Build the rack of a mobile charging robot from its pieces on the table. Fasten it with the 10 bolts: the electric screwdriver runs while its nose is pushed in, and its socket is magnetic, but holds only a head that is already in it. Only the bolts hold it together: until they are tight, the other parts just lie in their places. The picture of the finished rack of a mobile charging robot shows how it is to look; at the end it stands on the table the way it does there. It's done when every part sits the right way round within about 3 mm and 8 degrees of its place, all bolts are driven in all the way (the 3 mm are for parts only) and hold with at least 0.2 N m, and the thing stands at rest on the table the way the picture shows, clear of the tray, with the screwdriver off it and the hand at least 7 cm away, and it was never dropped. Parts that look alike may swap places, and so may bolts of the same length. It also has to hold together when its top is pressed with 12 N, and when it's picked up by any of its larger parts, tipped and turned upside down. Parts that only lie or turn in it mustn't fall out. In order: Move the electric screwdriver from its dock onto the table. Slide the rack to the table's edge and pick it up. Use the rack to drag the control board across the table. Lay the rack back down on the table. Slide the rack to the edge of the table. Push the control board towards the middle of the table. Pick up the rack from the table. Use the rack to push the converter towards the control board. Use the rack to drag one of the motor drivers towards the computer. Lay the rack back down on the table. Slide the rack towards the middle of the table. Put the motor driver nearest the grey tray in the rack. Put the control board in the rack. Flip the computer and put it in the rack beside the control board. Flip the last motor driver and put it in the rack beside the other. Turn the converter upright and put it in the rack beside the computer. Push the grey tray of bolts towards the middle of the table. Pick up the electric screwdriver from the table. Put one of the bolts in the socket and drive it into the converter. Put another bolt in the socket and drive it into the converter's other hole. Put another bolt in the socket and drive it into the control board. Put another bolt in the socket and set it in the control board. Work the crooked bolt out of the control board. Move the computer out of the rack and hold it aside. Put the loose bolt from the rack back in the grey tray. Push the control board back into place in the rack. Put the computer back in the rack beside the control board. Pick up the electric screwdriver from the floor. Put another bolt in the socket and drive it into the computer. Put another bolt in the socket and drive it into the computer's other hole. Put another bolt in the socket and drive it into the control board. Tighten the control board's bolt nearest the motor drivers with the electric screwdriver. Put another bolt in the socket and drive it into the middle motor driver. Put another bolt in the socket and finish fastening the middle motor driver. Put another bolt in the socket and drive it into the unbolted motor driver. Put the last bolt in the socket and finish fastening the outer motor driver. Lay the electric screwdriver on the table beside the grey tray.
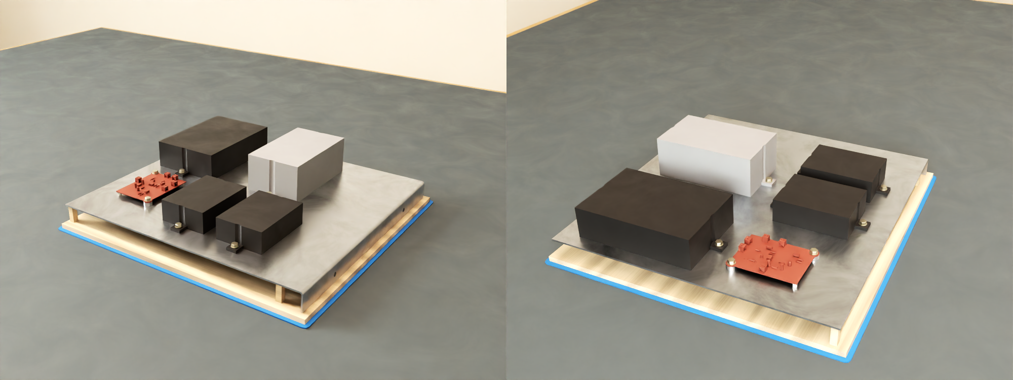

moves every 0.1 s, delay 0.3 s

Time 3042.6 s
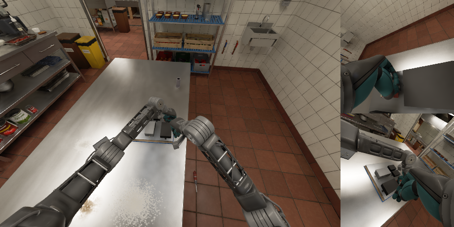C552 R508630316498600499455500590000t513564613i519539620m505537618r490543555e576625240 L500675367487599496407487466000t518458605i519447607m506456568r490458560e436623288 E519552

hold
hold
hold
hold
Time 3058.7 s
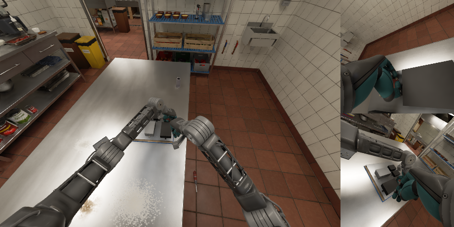C553 R508630316498600499455500590000t514565613i520539620m505537618r490543555e576625240 L499676367487599495407486466005t517468606i518438608m506457574r490460566e436623288 E519552

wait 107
L501500501
hold
L501500501
hold
hold
hold
hold
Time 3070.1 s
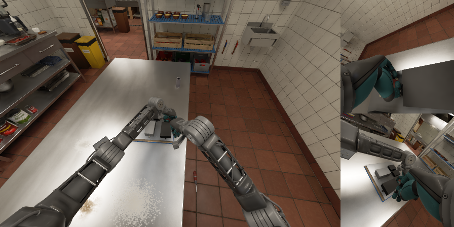C552 R508630316498600499455500590000t514565613i520539620m505538618r490543555e576625240 L500676367487599495407486466005t517468606i518438608m506457574r490460566e436623288 E519552

hold
hold
Lt500498499i500502499
Lt500497499i500503499m500500498r500500498
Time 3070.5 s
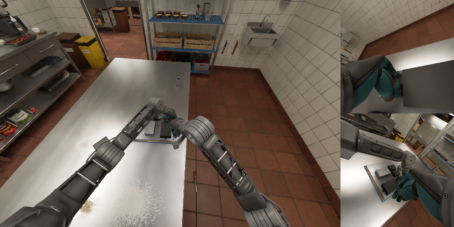C552 R508630316498600499455500590000t514565613i520539620m505538618r490543555e576625240 L500676367487599495407486466005t517468606i518438608m506457574r490460566e436623288 E519552

Lm500500497r500500497
Lm500500497r500500497
Lm500500497r500500497
Lt500499500i500501500m500500497r500499498
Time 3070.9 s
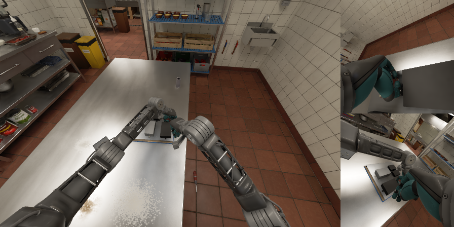C552 R508630316498600499455500590000t514565613i520539620m505538618r490543555e576625240 L500676367487599495407487466003t517467606i518440607m506457573r490460566e436623288 E519552

Lr500499498
Lt500499500i500501500
Li500501500
Lt500499500i500501500
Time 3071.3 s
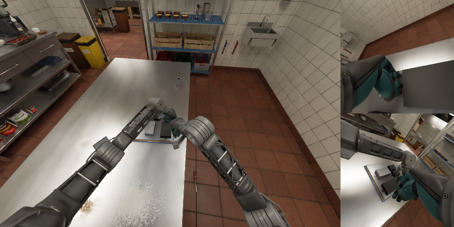C552 R508630316498600499455500590000t514565613i520539620m505538618r490543555e576625240 L500676367487599495407487466001t517465605i518441607m506456569r490459562e436623288 E519552

Li500501500
Lt500499500i500501500
hold
Lt500499500i500501500
Lt500499500
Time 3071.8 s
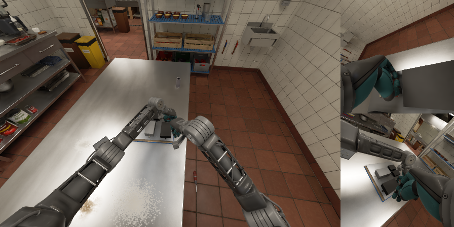C552 R508630316498600499455500590000t514565613i520539620m505538618r490543555e576625240 L500676367487599495407487466000t518464606i518443607m506457568r490459561e436623288 E519552

hold
Li500501499
Lt500499499
hold
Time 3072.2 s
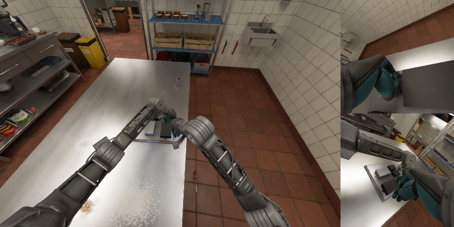C552 R508630316498600499455500590000t514565613i520540621m505538618r490543555e576625240 L500676367487599495407487466000t518463606i519443607m506457568r490459561e436623288 E519552

Lt500499500i500501500
hold
hold
Lt500499500i500501500
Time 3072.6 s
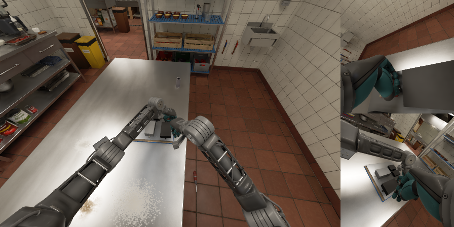C552 R508630316498600499455500590000t514565613i520540621m505538618r490543555e576625240 L500676367487599496407487466000t518462605i519444607m506457568r490459561e436623288 E519552

hold
hold
hold
Lt500499500
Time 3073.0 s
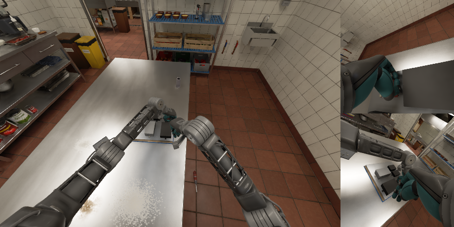C552 R508630316498600499455500590000t514565613i520540621m505538618r490543555e576625240 L500676367487599495407487466000t518461605i519445607m506457568r490459561e436623288 E519552

hold
Li500501500
L500501500
hold
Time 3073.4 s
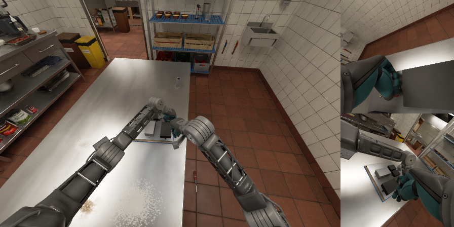C552 R508630316498600499455500590000t514565612i520540621m505538618r490543555e576625240 L500676367487599495407487466000t518461605i519445607m506457568r490459561e436623288 E519552

Lt500499500
hold
hold
Li500501500
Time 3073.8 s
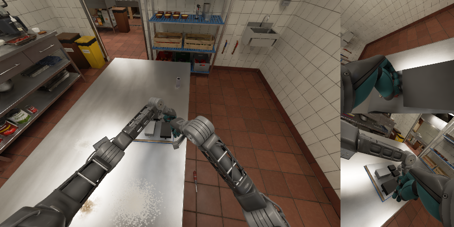C552 R508630316498600499455500590000t514565613i520539620m505538618r490543555e576625240 L500676367487599495407486466000t518461605i519446607m506457568r490459561e436623288 E519552

hold
hold
hold
hold
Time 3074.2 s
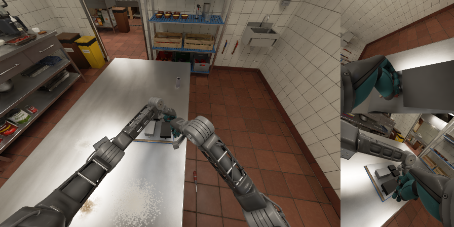C552 R508630316498600499455500590000t514565613i520540621m505538618r490543555e576625240 L500676367487599496407487466000t518460605i519446607m506457568r490459561e436623288 E519552

hold
Lt500498500
hold
hold
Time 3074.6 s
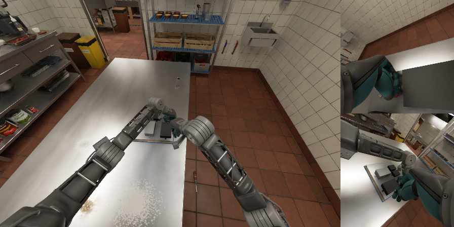C552 R508630316498600499455500590000t514565613i520540620m505538618r490543555e576625240 L500676367487599496407487466000t518461606i519446607m506457568r490459561e436623288 E519552

Li500501500
hold
hold
hold
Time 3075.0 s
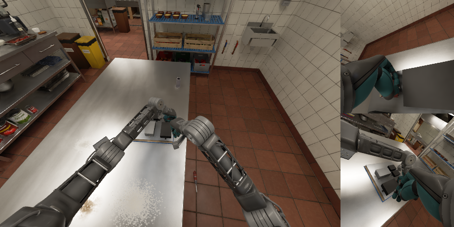C552 R508630316498600499455500590000t514565613i520539620m505538618r490543555e576625240 L500676367487599495407487466000t518460606i519446607m506457568r490459561e436623288 E519552

hold
hold
hold
hold
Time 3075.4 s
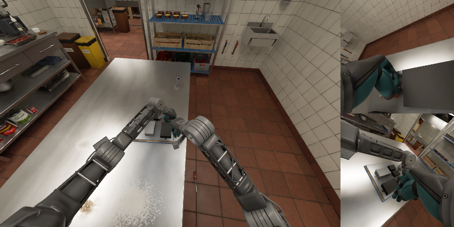C552 R508630316498600499455500590000t514565613i520539620m505538618r490543555e576625240 L500676367487599495407487466000t518460606i519447607m506457568r490459561e436623288 E519552

hold
hold
Li500501499
Lt500498499
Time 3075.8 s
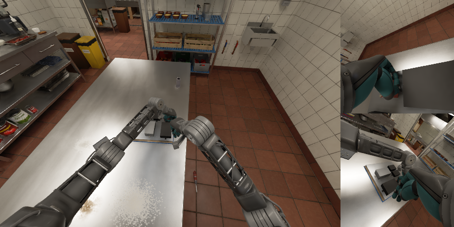C552 R508630316498600499455500590000t514565613i520539620m505538618r490543555e576625240 L500676367487599495407487466000t518460606i519447607m506457568r490459561e436623288 E519552

hold
Li500501500
hold
hold
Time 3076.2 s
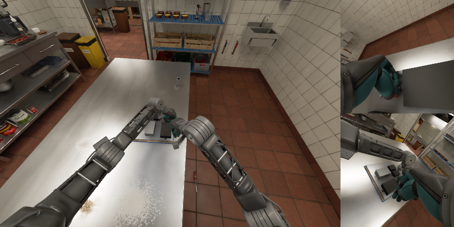C552 R508630316498600499455500590000t514565613i520540621m505538618r490543555e576625240 L500676367487599495407487466000t518460606i519447607m506457568r490459561e436623288 E519552

hold
hold
hold
hold
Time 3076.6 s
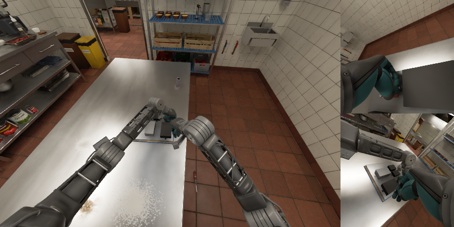C552 R508630316498600499455500590000t514565613i520540620m505538618r490543555e576625240 L500676367487599495407486466000t517460606i519447607m506457568r490459561e436623288 E519552

hold
hold
hold
hold
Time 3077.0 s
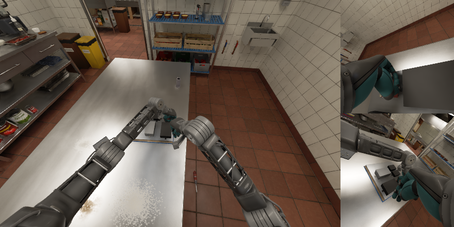C552 R508630316498600499455500590000t514565613i520540620m505538618r490543555e576625240 L500676367487599495407486466000t517460606i519447607m506457568r490459561e436623288 E519552

hold
hold
hold
hold
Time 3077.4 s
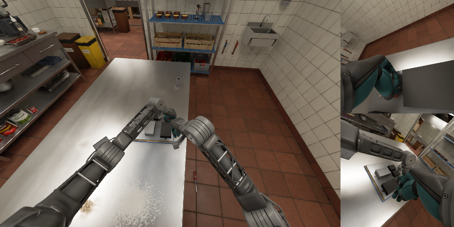C552 R508630316498600499455500590000t514565613i520540620m505538618r490543555e576625240 L500676367487599495407486466000t517460606i519447607m506457568r490459561e436623288 E519552

hold
hold
hold
hold
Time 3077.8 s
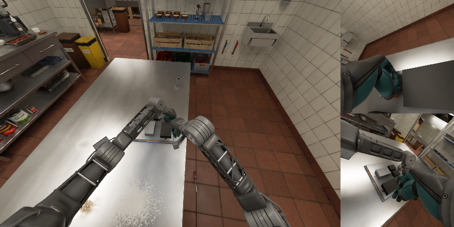C552 R508630316498600499455500590000t514565613i520540620m505537618r490543555e576625240 L500676367487599496407487466000t517460606i519447607m506457568r490459561e436623288 E519552

hold
hold
hold
hold
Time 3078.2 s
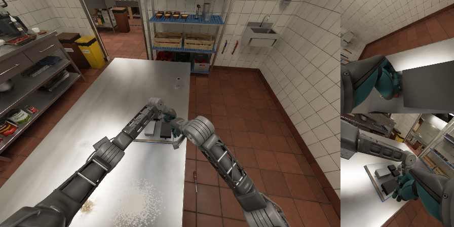C552 R508630316498600499455500590000t514565613i520540620m505538618r490543555e576625240 L500676367487599496407487466000t517459605i519447607m506457568r490459561e436623288 E519552

hold
hold
hold
hold
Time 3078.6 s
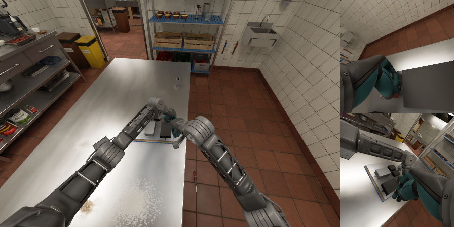C552 R508630316498600499455500590000t514565613i520540621m505538618r490543555e576625240 L500676367487599496407487466000t517458605i519447607m506456568r490459561e436623288 E519552

hold
hold
hold
hold
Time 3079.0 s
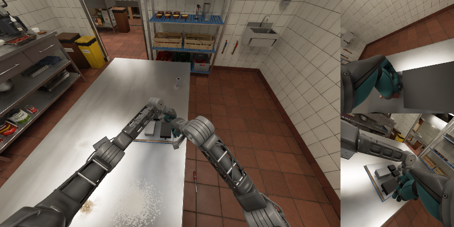C552 R508630316498600499455500590000t514565613i520540620m505538618r490543555e576625240 L500676367488599495407487466000t518458604i519447607m506456568r490459561e436623288 E519552

hold
hold
hold
hold
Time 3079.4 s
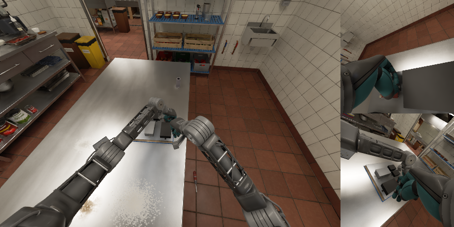C552 R508630316498600499455500590000t514565613i520539620m505538618r490543555e576625240 L500676367487599495407487466000t518458604i519447607m506456568r490459561e436623288 E519552

hold
hold
hold
hold
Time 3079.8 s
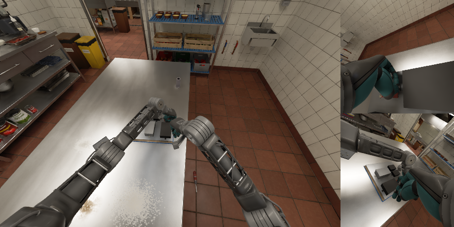C552 R508630316498600499455500590000t514565613i520539620m505538618r490543555e576625240 L500676367487599496407486466000t518458604i519447607m506456568r490459561e436623288 E519552

hold
hold
hold
hold
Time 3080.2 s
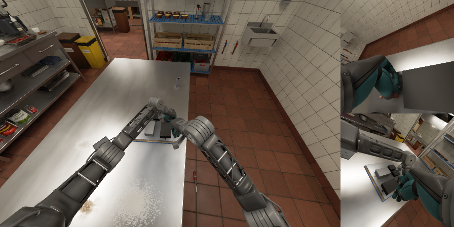C552 R508630316498600499455500590000t514565613i520539620m505538618r490543555e576625240 L500676367487599495407487466000t517458604i519447607m506456568r490459561e436623288 E519552

hold
hold
hold
hold
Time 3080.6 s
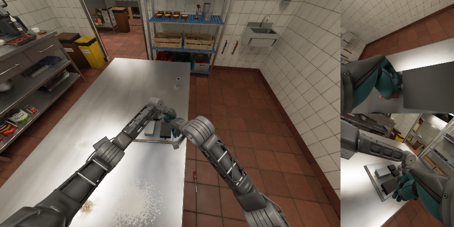C552 R508630316498600499455500590000t514565613i520540620m505538618r490543555e576625240 L500676367487599495407487466000t518458604i519447607m506456568r490459561e436623288 E519552

hold
hold
hold
hold
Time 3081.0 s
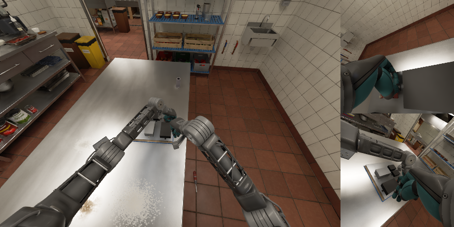C552 R508630316498600499455500590000t514565613i520540620m505538618r490543555e576625240 L500676367488599496407487466000t518458604i519447607m506456568r490459561e436623288 E519552

hold
hold
L498500500
hold
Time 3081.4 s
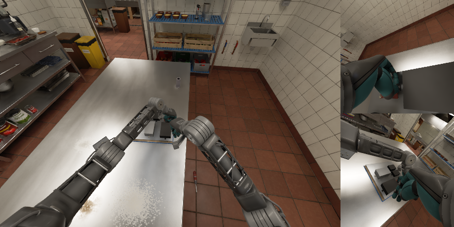C552 R508630316498600499455500590000t514565613i520540620m505538618r490543555e576625240 L500676367487599495407487466000t518458604i519447607m506456568r490459561e436623288 E519552

L499499501
hold
L499499500
L499499500
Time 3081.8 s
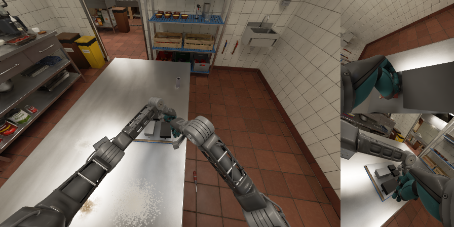C553 R508630316498600499455500590000t514565613i520540621m505538618r490543555e576625240 L500676367487599495407486466000t518458605i519447607m506456568r490459561e436623288 E519552

L499499500
hold
hold
hold
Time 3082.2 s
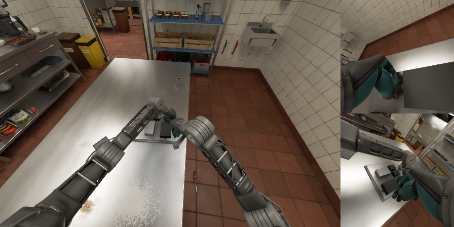C553 R507630316498600499455500589000t514565613i520539620m505538618r490543555e576625240 L500675368487599496407487466000t518458605i519447607m506456568r490459561e436623288 E519552

hold
hold
hold
hold
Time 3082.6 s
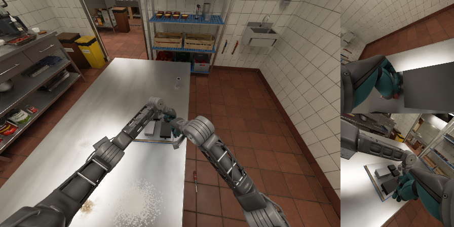C552 R508630316498600499455500590000t514565613i520539620m505537618r490543555e576625240 L500675367487599496407487466000t518458604i519447607m506457568r490459561e436623288 E519552

hold
hold
hold
hold
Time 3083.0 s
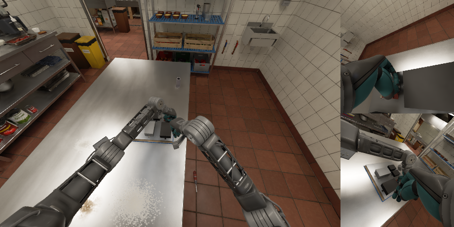C552 R508630316498600499455500590000t514565613i520539620m505537618r490543555e576625240 L500675367487599496407487466000t518458604i519447607m506457568r490459561e436622288 E519552

hold
hold
hold
hold
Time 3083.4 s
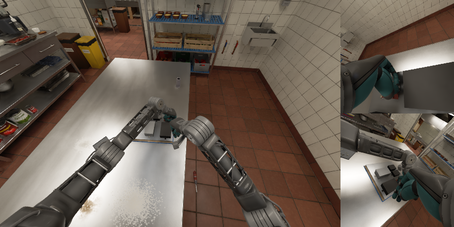C552 R508630316498600499455500590000t514565613i520539620m505537618r490543555e576625240 L500675367487599496407487466000t518458604i519447607m506457568r490459561e436623288 E519552

hold
hold
hold
hold
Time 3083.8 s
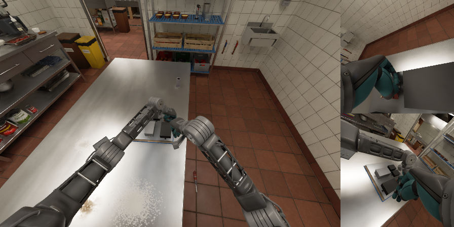C552 R508630316498600499455500590000t514565613i520539620m505537618r490543555e576625240 L500675367487599496407487466000t518458604i519447607m506457568r490459561e436623288 E519552

hold
hold
hold
hold
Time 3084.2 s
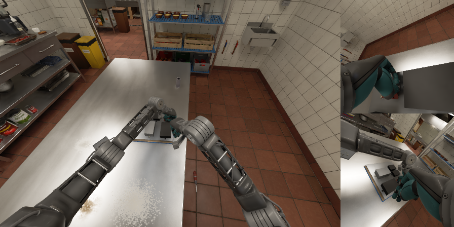C552 R508630316498600499455500590000t514565613i520539620m505537618r490543555e576625240 L500675367487599496407487466000t518457604i519447607m506457568r490459561e436622288 E519552

hold
hold
hold
hold
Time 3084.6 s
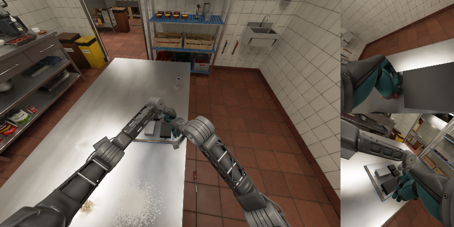C552 R508630316498600499455500590000t514565613i520539620m505537618r490543555e576625240 L500675367487599495407487466000t518457604i519447607m506457568r490459561e436622288 E519552

hold
hold
hold
hold
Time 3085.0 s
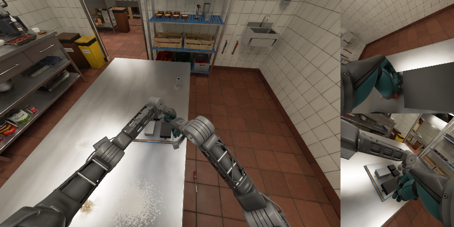C552 R508630316498600499455500590000t514565613i520539620m505537618r490543555e576625240 L500675367487599495407486466000t518457604i519447607m506457568r490459561e436622288 E519552

hold
hold
hold
hold
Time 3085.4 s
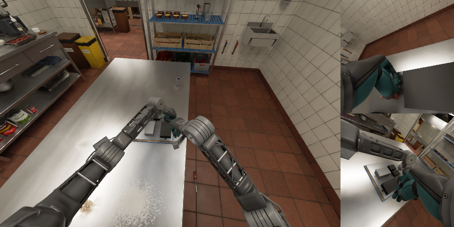C552 R508630316498600499455500590000t514565613i520539620m505537618r490543555e576625240 L500675367487599495407486466000t518457604i519447607m506457568r490459561e436622288 E519552

hold
hold
hold
hold
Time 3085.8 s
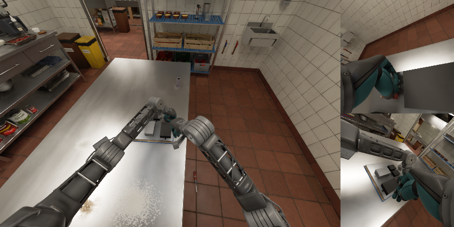C552 R508630316498600499455500590000t514565613i520539620m505537618r490543555e576625240 L500675367487599495407486466000t518457604i519447608m506457568r490459561e436622288 E519552

hold
hold
hold
hold
